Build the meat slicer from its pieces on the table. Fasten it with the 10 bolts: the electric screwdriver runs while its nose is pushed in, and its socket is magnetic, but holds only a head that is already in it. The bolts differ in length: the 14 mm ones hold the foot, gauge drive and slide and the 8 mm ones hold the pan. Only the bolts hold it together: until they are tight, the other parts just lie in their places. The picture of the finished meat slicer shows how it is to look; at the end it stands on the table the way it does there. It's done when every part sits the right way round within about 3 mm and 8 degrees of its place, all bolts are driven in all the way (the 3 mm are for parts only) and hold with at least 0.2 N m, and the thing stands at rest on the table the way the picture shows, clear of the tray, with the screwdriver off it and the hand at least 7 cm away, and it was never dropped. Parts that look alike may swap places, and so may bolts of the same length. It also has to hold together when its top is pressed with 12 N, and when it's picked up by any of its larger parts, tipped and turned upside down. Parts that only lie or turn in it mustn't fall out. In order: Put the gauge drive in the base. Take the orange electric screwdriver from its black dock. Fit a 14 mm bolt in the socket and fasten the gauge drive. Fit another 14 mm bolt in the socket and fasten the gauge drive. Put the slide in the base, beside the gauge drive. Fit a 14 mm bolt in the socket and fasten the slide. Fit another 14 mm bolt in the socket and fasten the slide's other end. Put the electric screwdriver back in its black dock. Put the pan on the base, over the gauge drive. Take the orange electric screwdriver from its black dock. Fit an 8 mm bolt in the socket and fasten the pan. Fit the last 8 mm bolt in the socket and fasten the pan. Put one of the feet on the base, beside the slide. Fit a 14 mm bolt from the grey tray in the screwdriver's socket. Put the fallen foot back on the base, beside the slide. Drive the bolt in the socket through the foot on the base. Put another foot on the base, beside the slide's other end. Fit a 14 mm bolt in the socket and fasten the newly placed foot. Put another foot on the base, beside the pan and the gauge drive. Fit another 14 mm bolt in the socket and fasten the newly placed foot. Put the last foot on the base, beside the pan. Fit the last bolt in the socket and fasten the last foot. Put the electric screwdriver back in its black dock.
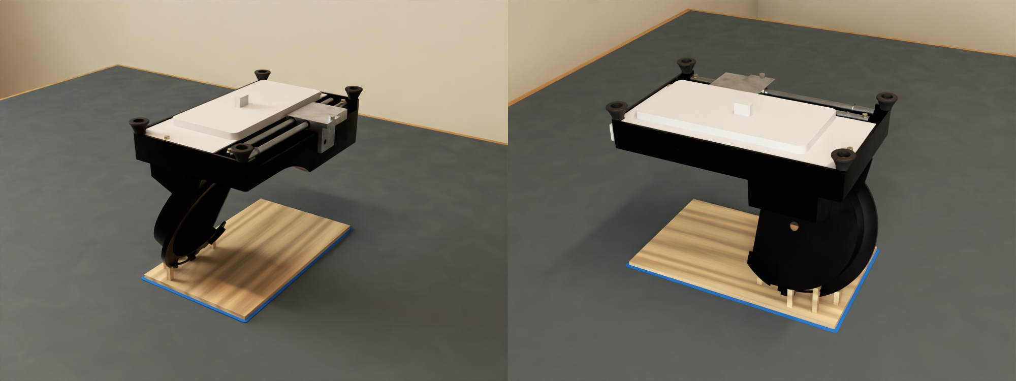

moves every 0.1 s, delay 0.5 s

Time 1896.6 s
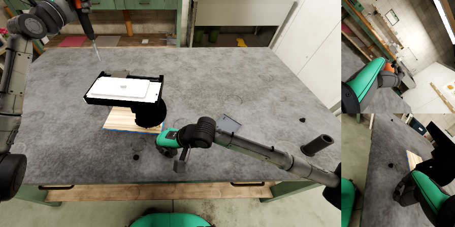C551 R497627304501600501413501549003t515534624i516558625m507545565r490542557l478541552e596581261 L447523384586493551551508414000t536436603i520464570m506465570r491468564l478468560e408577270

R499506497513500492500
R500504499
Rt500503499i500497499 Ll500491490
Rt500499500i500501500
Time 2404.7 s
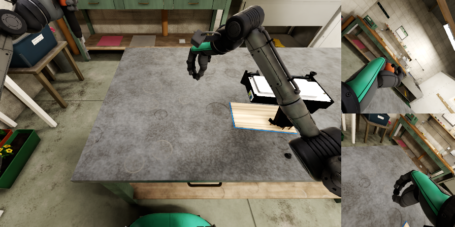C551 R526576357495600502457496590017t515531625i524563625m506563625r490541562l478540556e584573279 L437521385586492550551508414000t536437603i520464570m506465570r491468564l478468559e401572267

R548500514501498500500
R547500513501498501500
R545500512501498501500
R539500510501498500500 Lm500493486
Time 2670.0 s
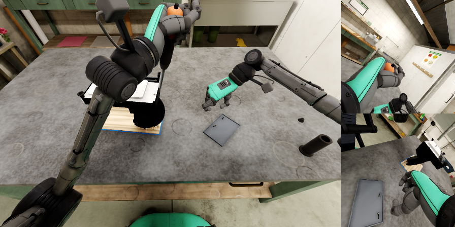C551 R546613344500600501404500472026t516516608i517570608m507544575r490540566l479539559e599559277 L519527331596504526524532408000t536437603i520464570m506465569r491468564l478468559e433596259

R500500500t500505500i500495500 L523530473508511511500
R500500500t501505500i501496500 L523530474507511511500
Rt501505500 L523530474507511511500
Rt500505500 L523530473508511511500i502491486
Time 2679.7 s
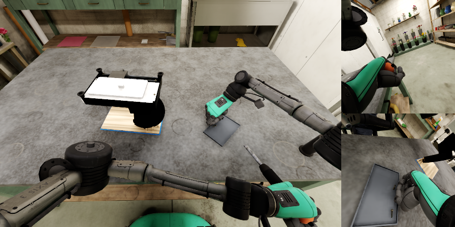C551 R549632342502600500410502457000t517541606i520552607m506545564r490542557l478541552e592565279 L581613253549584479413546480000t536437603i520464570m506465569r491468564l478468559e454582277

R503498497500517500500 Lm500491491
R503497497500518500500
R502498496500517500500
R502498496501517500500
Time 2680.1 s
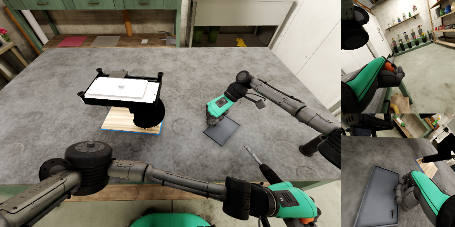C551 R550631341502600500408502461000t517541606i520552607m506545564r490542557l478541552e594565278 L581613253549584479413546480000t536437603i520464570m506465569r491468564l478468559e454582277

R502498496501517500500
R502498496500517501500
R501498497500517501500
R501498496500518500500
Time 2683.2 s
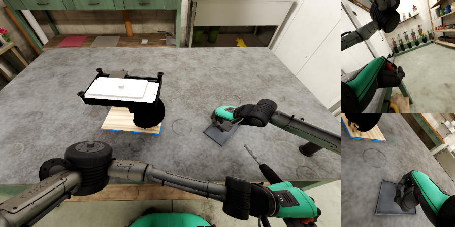C551 R550626333500600498457502590000t517541606i520552607m506545564r490542557l478541552e613572245 L581613253549584479413546480000t536437603i520464570m505465569r491468563l478468559e454582277

hold
Lr500488491
hold
Li501491486l500493491
hold
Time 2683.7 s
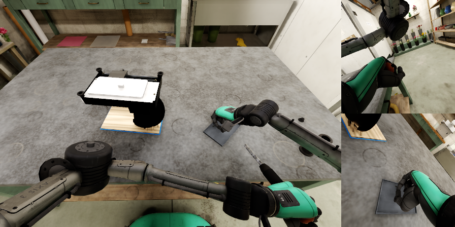C551 R551626332501600498458502591000t517541606i520552607m506545564r490542557l478541552e613574244 L581613253549584479413546480000t536437603i520464570m505465569r491468563l478468559e454582277

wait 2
Lr500488490
R499498497500496500500
R499496494500490500500t501503499i500498499
R498494487500479499500t501504498i500497498
R496492479500469499500t500503499i500497499
R495492475500461500500t500504498m500500501 Ll501492491
R495493475499456500500
R496496486499454500500t501503498i501498498m500500502r500500502l501500502
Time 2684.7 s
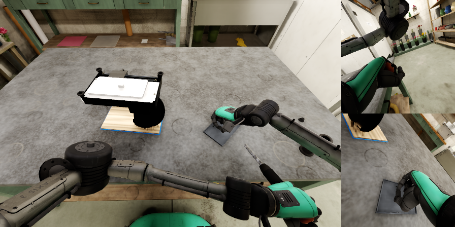C551 R551626331501600498454502589000t517541606i520552607m506545564r490542557l478541552e613573244 L581613253549584479413546480000t536437603i520464570m505465569r491468564l478468559e454582277

R495500498499454500500t500501499i500500499m500499505r500499504l500500503
R495504513499454500500t500497500i499504500m500499507r500497505l500499503 Ll500493491
R495507524499453500500t500496500r500499506l500498505
R494508528499455500500m500500505
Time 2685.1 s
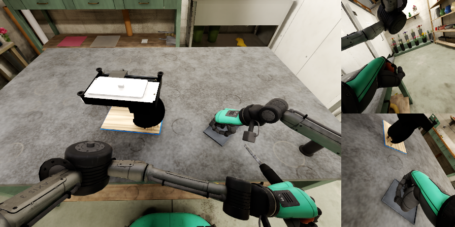C551 R549623323503600499418503557000t517541606i519552608m506545565r490542557l478541552e617566243 L581613253549584479413546480000t536437603i520464570m505465569r491468564l478468559e454582277

R495508526499458500500i500501500m500500502r500501503 Lr499488490
R496506520500467499500m500500502l500500502
R497503514500477499500
R499501507500488499500
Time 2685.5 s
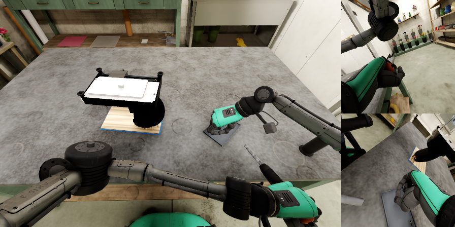C551 R548623324503600501400503492000t517540606i519555608m506543571r490540562l478540555e611570253 L581613253549584479413546480000t536437603i520464570m505465569r491468564l478468559e454582277

hold
Lr500488490
R500500500
hold
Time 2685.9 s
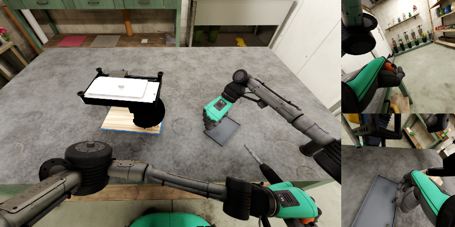C551 R546627334502600502419502441000t517537606i519557608m506543574r490541566l479539559e594572273 L581613253549584479413546480000t536437603i520464570m505465569r490468563l478468559e454582277

hold
hold
Li502491485
hold
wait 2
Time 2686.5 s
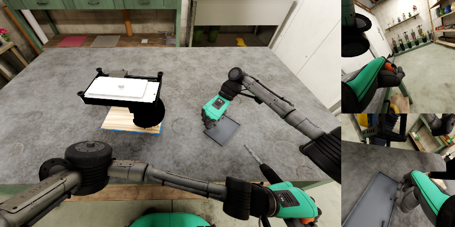C551 R546627335502600502424503436000t517537606i519557608m506543574r490541566l478539560e590571277 L581613253549584479413546480000t536437603i520464570m505465569r490468563l478468559e454582277

hold
hold
Lr501488490
hold
hold
hold
hold
hold
Lr500488491
hold
hold
hold
Li501491486
hold
hold
hold
hold
hold
hold
Lr500488490
hold
hold
Lm501491491
hold
Lm500491491
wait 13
Lr499488490
hold
hold
hold
hold
Lm499490491r500488491
Ll501492490
hold
hold
hold
hold
hold
Ll500493491
hold
hold
Lm500490491
hold
Lr501488490
hold
Ll501492491
hold
Li502491485
hold
hold
Lm500490491
Lr500488491
Ll500492492
hold
hold
hold
hold
hold
Ll500493491
hold
hold
hold
hold
hold
hold
hold
hold
Li501491486
hold
hold
hold
Lr499488490
hold
hold
Le498510490
Lr500488490e497520479
Le497523474
Le499522473
Le500521471
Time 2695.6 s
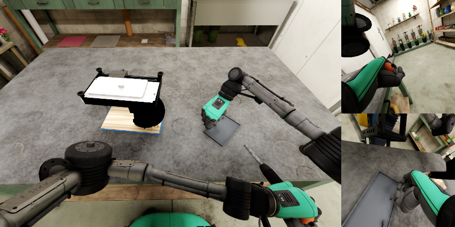C551 R546627335502600502423503436000t517537606i519557608m506543574r490541566l478539560e590571277 L581613253549584479413546480000t536437603i520464570m505465569r490468563l478468559e454582277

Le502520468
Le503518468
hold
hold
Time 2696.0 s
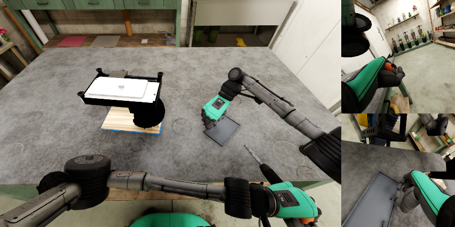C551 R546627336502600502423503436000t517537606i519557608m506543574r490541566l478539560e590571277 L581613253549584479413546480000t536437603i520464570m505465569r490468563l478468559e453589270

hold
hold
hold
hold
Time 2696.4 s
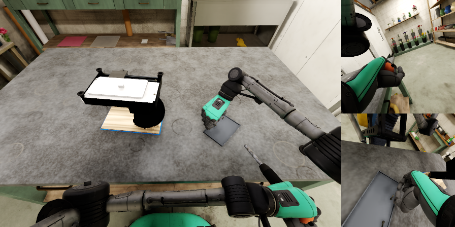C551 R546627336502600502423503436000t517537606i519557608m506543574r490541566l478539560e590571277 L581613253549584479413546480000t536437603i520464570m505465569r491468563l478468559e453597257

Lr501488491
hold
hold
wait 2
R500499500 L498498500501500501500r500488490l501492491
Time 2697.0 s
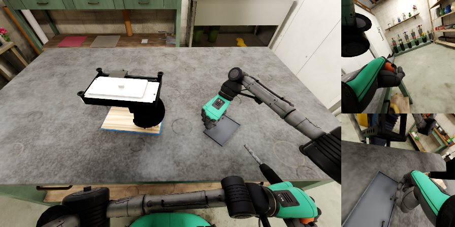C551 R546627336502600502423503436000t517537606i519557608m506543574r490541566l478539560e590571277 L581613253549584479413546480000t536437603i520464570m505465569r491468564l478468559e453598256

R502496504500504500500 L490498499500501506500
R504494509500510500500 L480498498498503511500
R508495514500517501500 L467498496497506516500
R510497517500522501500 L458499496497507520500
R508498513500516500500 L461499497497505517500
R503499505500506500500 L470499498498504511500l500493491
L482499499
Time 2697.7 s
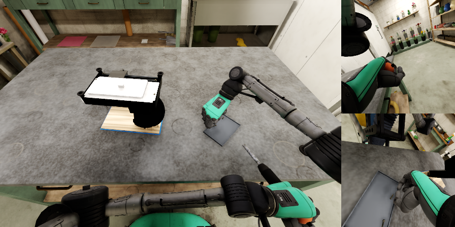C551 R546626337502600502421503439000t517537606i519557608m506543574r490541566l478539560e590570277 L578613252544587478411541481000t536437603i520464570m505465569r491468563l478468559e453598257

R499500499
hold
hold
L500499500501500501500
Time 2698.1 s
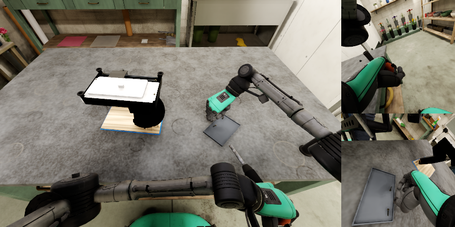C551 R550625342502600501409502460000t517537606i519557608m506543574r490541566l478539560e591570276 L562613251522593470403519486000t536437603i520464570m505465569r491468563l478468559e447595263

hold
hold
hold
hold
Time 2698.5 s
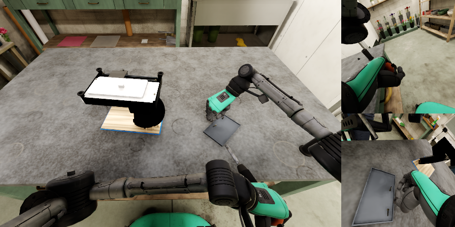C551 R549625342502600501408502460000t517537606i519557608m506543574r490541566l478539560e591570276 L559613251519593470402516488000t536437603i520464570m505465569r491468563l478468559e444594264

hold
hold
hold
hold
Lr499488491
Li502491485
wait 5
Lr500488490
hold
hold
R500502500t500504500i500495500
R499507500500499500500
R498513499t500504501i500495500
R498516499500498500500t500499500i500499499
R499514500t501502499i501497498m500500499r500500499l500500499
R500508500t501504497i501495497m500500497r500500497l501500497
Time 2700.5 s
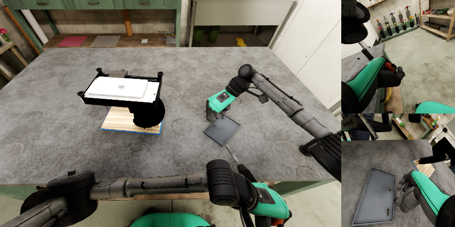C551 R549625342502600501408502460000t517537606i519557608m506543574r490541566l478539560e591570276 L559613250519593470402515488000t536437603i520464569m505465569r491468563l478468559e444594264

R500503500
Rm500500497r500500497l501500497
Rm500500497r500500497l500500497
Rm500500497
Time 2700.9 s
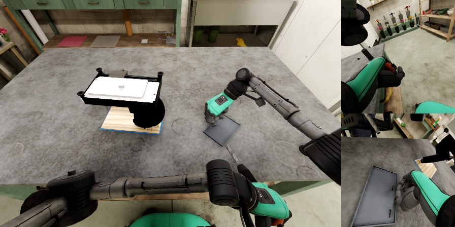C551 R549630342502600501409502458000t517540607i519553609m506543574r490541566l478539560e589571277 L559613250519593470402515488000t536437603i520464569m505465569r491468563l478468559e444594264

Rm500500497r500500497l500500498
Rm500500497l500501498 Lr501488491
Rm500500497r499501498 Li501490486
Rm500501498l500501499
